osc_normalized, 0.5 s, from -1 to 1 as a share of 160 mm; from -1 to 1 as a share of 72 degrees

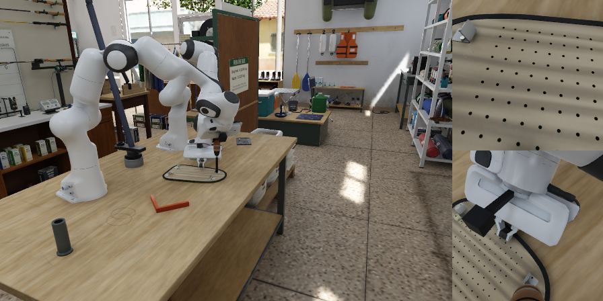R 488 53 184, -46 37 -81, 66 75 -3, 33. L 377 83 25, 23 -68 -69, -95 -31 0, 0. Camera 1134 -1221 605, -40 86 -32, 91 42 -2

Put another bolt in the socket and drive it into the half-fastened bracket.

[0.004, 0.001, 0.070, 0.000, 0.000, 0.000, 0.43, 0.000, 0.000, 0.000, 0.000, 0.000, 0.000, 0.88]
